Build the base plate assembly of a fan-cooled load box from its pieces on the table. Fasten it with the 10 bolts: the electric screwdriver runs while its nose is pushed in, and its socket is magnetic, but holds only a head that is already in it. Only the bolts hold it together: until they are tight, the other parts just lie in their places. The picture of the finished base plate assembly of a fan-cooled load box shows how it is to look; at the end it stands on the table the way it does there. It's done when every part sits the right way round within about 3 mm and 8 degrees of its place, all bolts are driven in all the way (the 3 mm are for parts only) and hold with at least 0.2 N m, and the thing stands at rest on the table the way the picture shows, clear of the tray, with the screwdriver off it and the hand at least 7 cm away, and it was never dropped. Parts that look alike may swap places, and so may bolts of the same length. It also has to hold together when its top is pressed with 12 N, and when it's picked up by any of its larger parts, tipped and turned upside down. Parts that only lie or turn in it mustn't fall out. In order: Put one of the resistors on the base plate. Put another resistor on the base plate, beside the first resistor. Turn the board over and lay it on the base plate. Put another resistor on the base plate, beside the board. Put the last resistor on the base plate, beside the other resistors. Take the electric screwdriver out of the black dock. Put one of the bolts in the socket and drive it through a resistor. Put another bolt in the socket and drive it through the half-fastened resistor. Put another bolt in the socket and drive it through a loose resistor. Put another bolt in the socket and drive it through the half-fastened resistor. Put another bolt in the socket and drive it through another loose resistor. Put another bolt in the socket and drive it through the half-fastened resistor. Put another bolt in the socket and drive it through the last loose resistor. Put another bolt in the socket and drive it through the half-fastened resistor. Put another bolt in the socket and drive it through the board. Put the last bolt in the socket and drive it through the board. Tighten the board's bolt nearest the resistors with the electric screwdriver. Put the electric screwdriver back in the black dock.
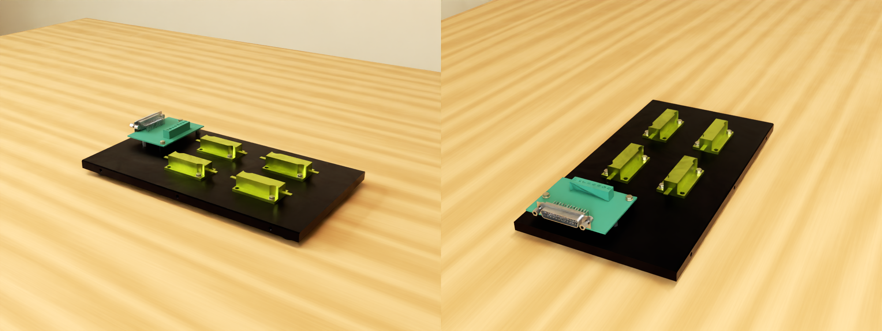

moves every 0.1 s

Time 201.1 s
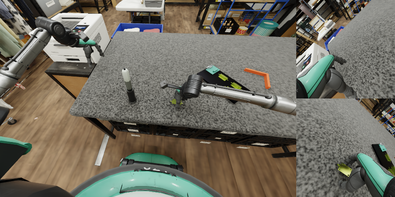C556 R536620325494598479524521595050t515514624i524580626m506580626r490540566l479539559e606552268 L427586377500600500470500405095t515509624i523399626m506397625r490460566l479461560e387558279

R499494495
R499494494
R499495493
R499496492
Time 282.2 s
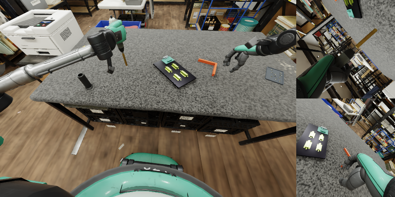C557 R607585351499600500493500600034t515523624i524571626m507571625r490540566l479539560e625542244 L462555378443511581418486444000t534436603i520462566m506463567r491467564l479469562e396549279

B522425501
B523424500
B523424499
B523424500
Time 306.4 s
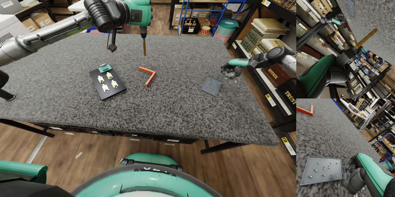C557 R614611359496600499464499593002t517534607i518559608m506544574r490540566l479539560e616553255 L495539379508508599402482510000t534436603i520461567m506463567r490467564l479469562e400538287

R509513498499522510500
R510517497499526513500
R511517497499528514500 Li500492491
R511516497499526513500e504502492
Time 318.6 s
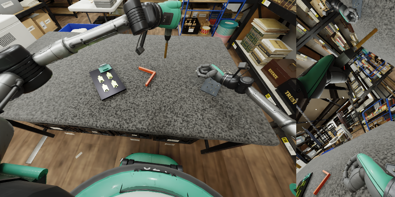C557 R564601359406528521521497598000t518540607i519552608m507545563r490543556l478542551e610574242 L521541377508508599402481509000t534436603i520461567m506463567r491467564l479469562e418543297

R448488499506501528500 L513505498
R447487500506501527500 L512504498
R447488501506500526500e448539501 L509504498
R450490503505499523500 L507505498m499493492
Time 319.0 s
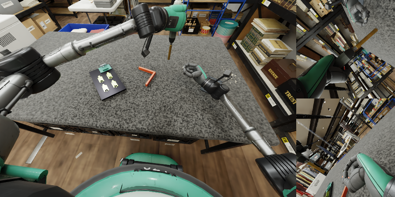C557 R543595359403490522522497597000t518540607i519552608m507545563r490543556l478542551e594589242 L526543376508508599402482509000t534436603i520461567m506463567r490467564l479469562e422545299

R455493504504497519500 L504507498l500492485
R462493504503496513500 L504506498
R468495503501495507500 L503505498r499492488
R477496502500495503500 L502503499
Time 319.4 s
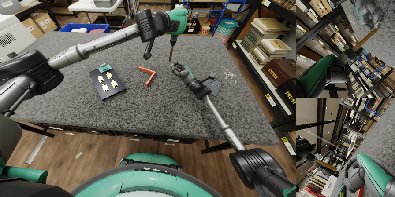C557 R529592360405474516517497599000t518540607i519552608m507545563r490543556l478542551e580595246 L527546376508508599402482509000t534436603i520461567m505463567r490467564l479469562e424547298

R485498502500496501500 L501503499
R493500501 L501503499
R497500500500499499500 L500503500l499492486
Lr500493488
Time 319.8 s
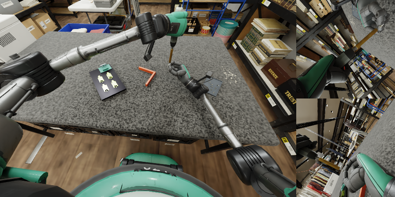C557 R526592361404474513514497599000t518540607i519552608m507545563r490543556l478542551e578595248 L528548376508508599402482510000t534436603i520461567m505462567r490467564l479469562e424548298

hold
L500499499
R500499500 Lm500493491
hold
hold
hold
hold
Lr499493488
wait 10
R500498499500501500500 Lr498493488
R500493498500505500500
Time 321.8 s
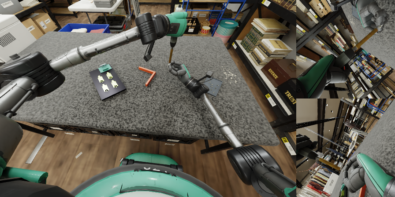C557 R526592361404474513514497599000t518540607i519552608m507545563r490543556l478542551e578594248 L528548376508508599402482510000t534436603i520461567m505462567r491467564l479469562e424548298

R500490497500507500500
R500491498
R500494499
R499497500
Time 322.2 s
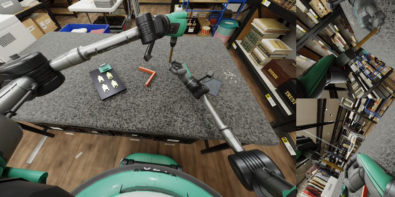C557 R526589360405475519520498598000t518540607i519552608m507545563r490543556l478542551e579596245 L528547376508508599402482510000t534436603i520461567m505462567r490467564l479469562e424548299

Lr499492488
R499498500
hold
hold
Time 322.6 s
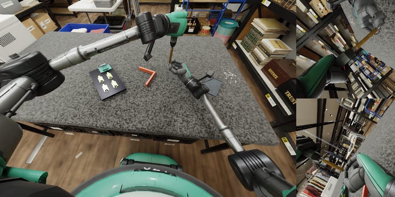C557 R526589360405475519520498598000t517540607i519552608m507545563r490543556l478542551e578596245 L528547376508508599402482510000t534436603i520461567m505462567r490467564l479469562e424548298

hold
Li500492490m500494491r500493488
hold
R500498500
R501499501
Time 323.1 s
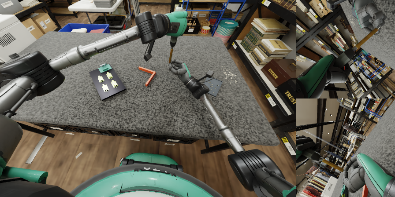C557 R526589360405474519520498598000t517540607i519552608m507545563r490543556l478542551e578596245 L528547376508508599402482510000t534436603i520461566m506463567r491467564l479469562e424548298

hold
R500498500500499500500t501506497
R500498499500498500500
R500498498501497500500
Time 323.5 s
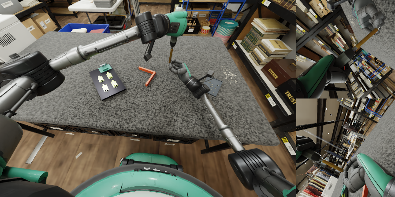C557 R526589360405474518519498598000t517540607i519552608m507545563r490543556l478542551e579595245 L528547376508508599402482510000t534436603i520461566m506463567r491467564l479469562e424548298

R501498498501497500500
R501499500500497500500
R501499501 Li501492491
R501499501500498500500 Lr499493489
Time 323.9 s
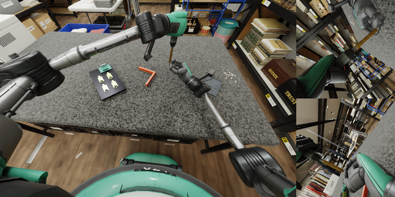C557 R526589360404474514515497599000t517540607i519552608m507545563r490543556l478542551e579595247 L528547376508509599402481510000t534436603i520461566m506463567r491467564l479469562e424548298

R500499500500498500500
R499499500500497500500
R498499500500497500500
R498499500500497500500
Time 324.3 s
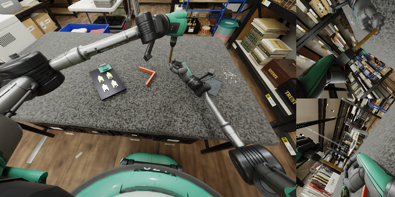C557 R526589360404474511512497599000t517540607i519552608m507545563r490543556l478542551e579594249 L527547376508508599402481510000t534436603i520461567m506463567r491467564l479469562e424548298

hold
R499498499500498500500
R500498499500497499500 L500499499500500500500m500493492
R501498500500497499500
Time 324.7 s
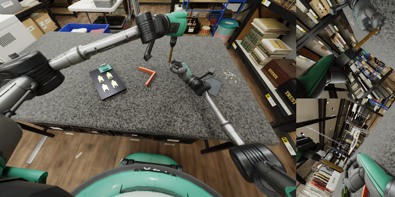C557 R526589360404474508509497600000t517540607i519552608m507545563r490543556l478542551e580593250 L528547376508509599402481510000t534436603i520461566m506463567r491467564l479469562e424548299

R501499500500498500500
Lr499493488
R500500500
R500501500
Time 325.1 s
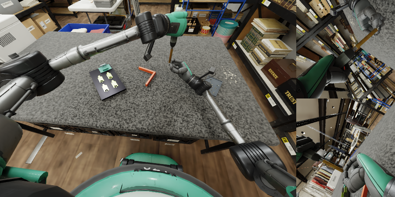C557 R526589360404474506507497600000t517540607i519552608m507545563r490543556l478542551e580593251 L527548376508509599402481510000t534436603i520461567m506462567r491467564l479469562e424548298

R500502500
hold
hold
hold
hold
